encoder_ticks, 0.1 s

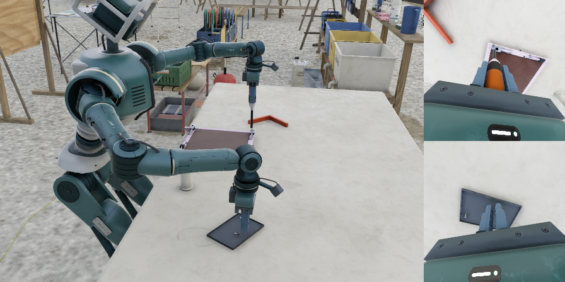R joints 71 54 -75 78 -101 87 -156, 524 -369 41, 1 0 -100, -3 -100 0, 8. L joints 91 58 -81 93 -89 100 36, 486 327 181, 0 0 -100, 1 -100 0, 30. Torso joints 316. Base. Camera 586 -1358 738, -14 90 -41, 99 16 1
2851,2660,1193,2935,900,3033,278,8,3084,2702,1127,3101,1034,3185,2454,30,316,0,0,2048

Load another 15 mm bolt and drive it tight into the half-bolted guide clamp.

2850,2660,1193,2935,899,3032,278,9,3084,2704,1126,3103,1035,3184,2455,0,316,0,0,2048
